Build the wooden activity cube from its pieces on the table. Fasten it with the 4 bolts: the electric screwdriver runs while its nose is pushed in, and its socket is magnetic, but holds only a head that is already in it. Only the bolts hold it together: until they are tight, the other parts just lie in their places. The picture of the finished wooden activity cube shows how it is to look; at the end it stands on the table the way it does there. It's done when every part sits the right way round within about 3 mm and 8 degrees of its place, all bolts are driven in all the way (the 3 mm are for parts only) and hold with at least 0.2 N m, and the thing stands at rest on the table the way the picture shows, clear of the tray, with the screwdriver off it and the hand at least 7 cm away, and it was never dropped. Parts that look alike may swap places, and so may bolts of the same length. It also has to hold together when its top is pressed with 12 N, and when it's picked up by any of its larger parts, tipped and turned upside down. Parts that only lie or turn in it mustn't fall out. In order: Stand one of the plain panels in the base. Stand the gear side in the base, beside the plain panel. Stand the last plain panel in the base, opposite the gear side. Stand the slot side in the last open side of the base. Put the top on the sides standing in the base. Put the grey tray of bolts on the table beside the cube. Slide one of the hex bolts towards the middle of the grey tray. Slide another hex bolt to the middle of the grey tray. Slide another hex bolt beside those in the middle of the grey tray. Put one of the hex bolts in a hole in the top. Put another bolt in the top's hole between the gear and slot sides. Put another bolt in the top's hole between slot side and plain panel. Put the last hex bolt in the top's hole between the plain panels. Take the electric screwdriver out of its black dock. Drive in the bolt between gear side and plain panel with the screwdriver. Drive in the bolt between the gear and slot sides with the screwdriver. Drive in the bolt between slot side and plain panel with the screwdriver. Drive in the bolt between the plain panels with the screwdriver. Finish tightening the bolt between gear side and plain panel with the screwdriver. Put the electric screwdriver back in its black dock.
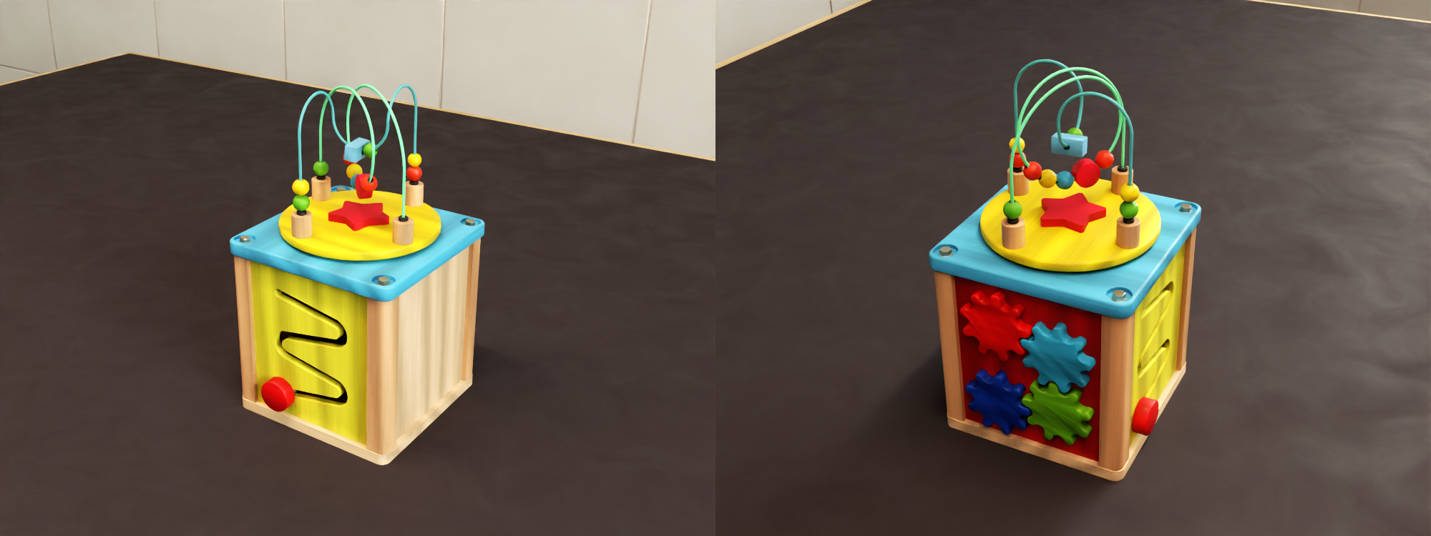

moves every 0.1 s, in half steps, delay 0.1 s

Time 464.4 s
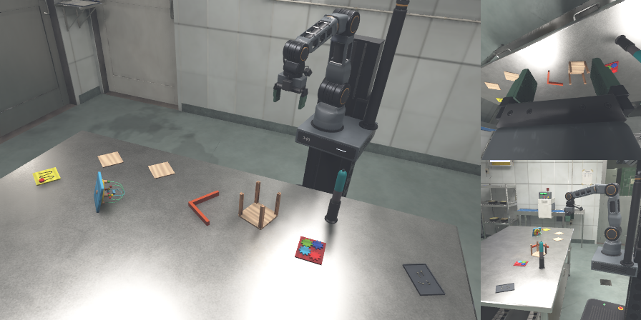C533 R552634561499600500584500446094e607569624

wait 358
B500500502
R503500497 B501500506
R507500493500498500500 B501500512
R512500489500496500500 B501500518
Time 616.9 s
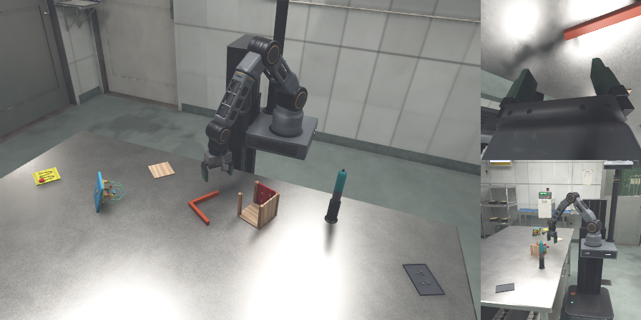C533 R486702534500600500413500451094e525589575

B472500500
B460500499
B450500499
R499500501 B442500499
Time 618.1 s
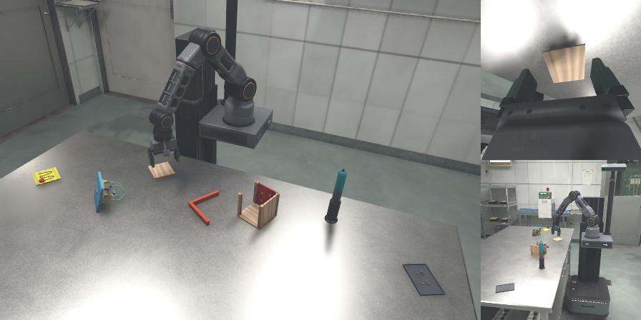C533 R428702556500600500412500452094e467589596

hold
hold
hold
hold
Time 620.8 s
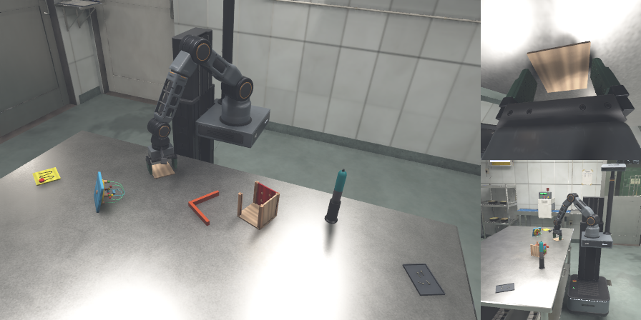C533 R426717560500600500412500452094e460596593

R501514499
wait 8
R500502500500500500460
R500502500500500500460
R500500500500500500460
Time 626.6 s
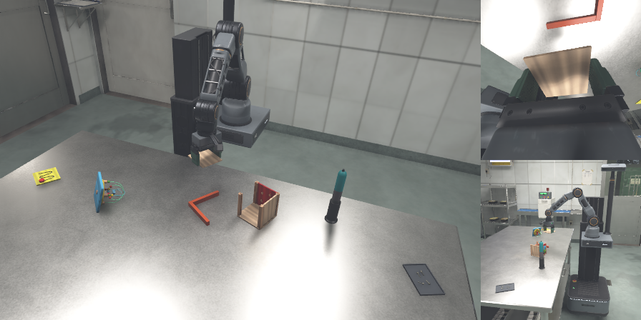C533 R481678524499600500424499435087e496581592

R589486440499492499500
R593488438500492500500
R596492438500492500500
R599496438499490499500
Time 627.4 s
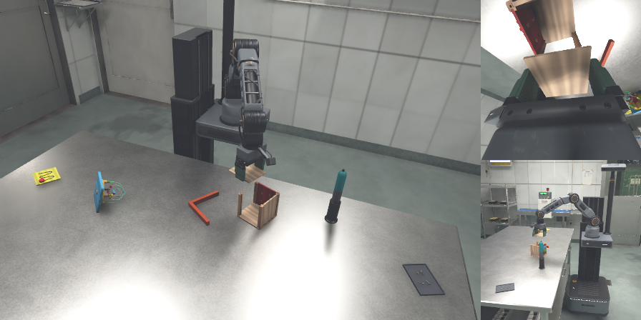C533 R521676498500600500433500426087e512596575

R542552474499494499500
R514552489
R499546499
R499538499
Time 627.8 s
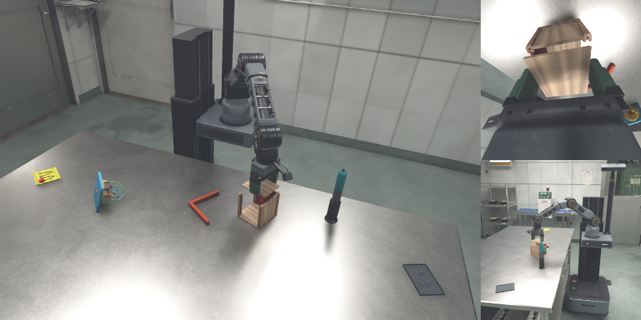C533 R528687494500600499436500424087e515604570

R497522500
hold
hold
R500500500
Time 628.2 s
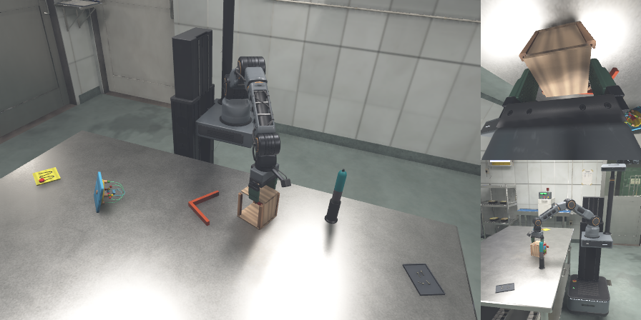C533 R528690493500600499436499424087e515605570

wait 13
R499504501
R499508504
R500508503
R501506501
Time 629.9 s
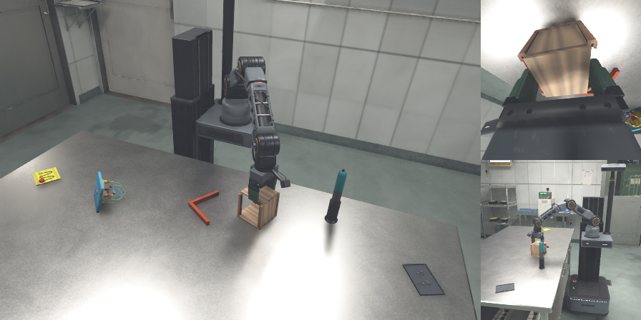C533 R528691494500600499436500424087e515605569

hold
R500500500
hold
hold
hold
R500500500
R500500500500500500514
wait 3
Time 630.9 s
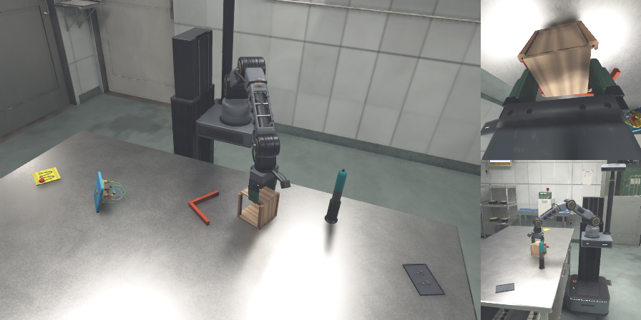C533 R528692494500600499436500424089e515605569

hold
hold
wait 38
R500488500500500500460
R501464499500500500460
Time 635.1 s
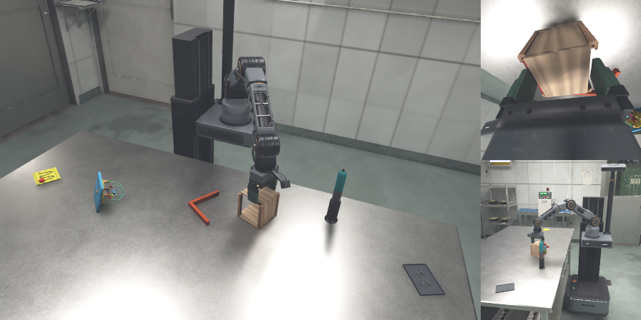C533 R528691494500600499436500424094e515605569

R500444503501502496460
R500438508499510487500
R496450513499518479460
R494466514499522473460
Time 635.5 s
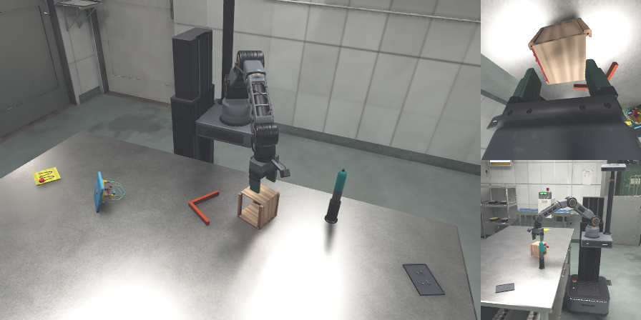C533 R528678496511599498429507430063e512598574

R494482514498524472460
R493490513496524470466
R493492515498524469500
R493496515498526469500
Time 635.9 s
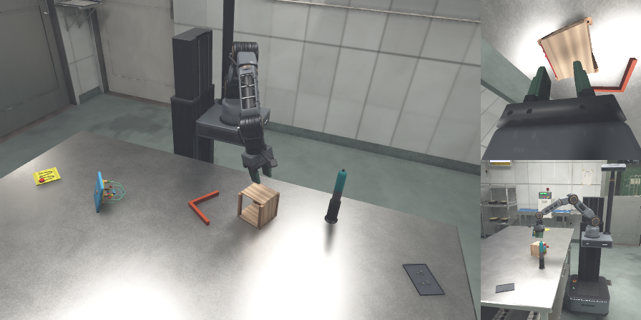C533 R526676498529595493422520441032e507593578

R491500517498526469500
R490502518498524469500
R488502520498524469500
R488506520496526470500
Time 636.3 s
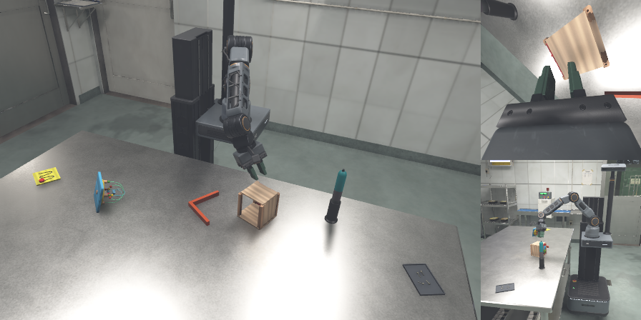C533 R524677503550585483419539457025e502589582

R488508520496526470500
R488510520498524469500
R488510520498524469500
R485512520498524469500
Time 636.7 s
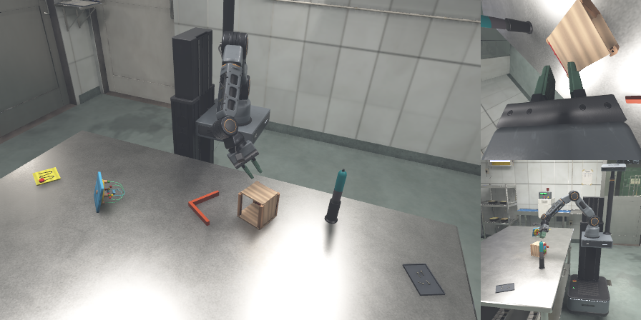C533 R522679506562573472422554469025e498587584

R484512518498524469500
R486514517498526469500
R488514517496526470500
R487514515498524472500
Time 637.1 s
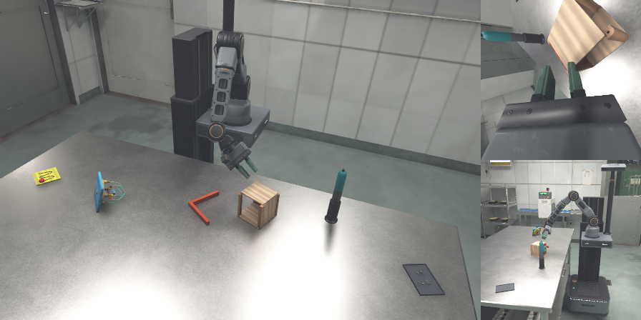C533 R519682510570558458431570482025e494588584

R487514515498524469500
R488516514498524469500
R490516513498526469500
R490514510496526470500
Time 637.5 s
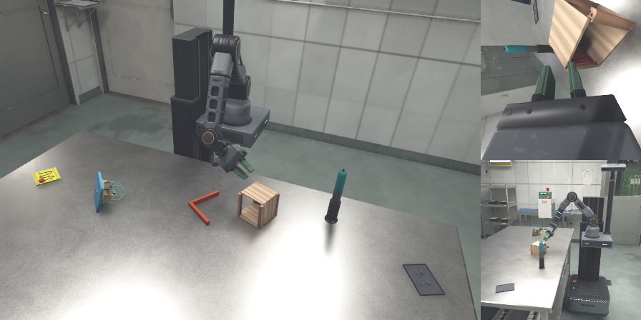C533 R516685514572539443449586493025e490591581

R489516508496524470500
R490516504498524469500
R491514503498526469500
R493512501496526470500
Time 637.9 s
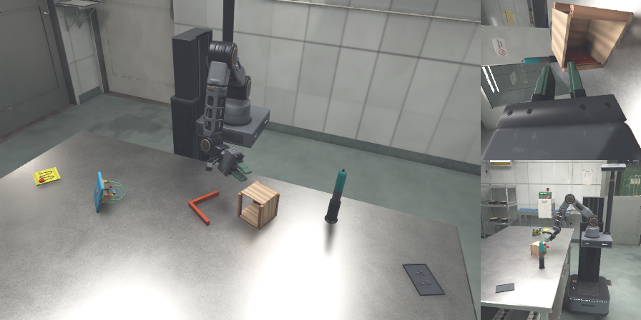C533 R514688514568524431466594498025e488596576

R496510499496524470500
R497510494498524469500
R502510490498524469500
R505508485498524472500
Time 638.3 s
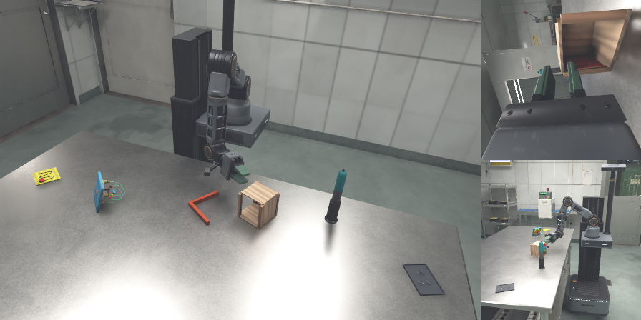C533 R514690513558508419487599501025e489603571

R510508473498520477500
R518506464499512484500
R522504457499506493500
R524502455
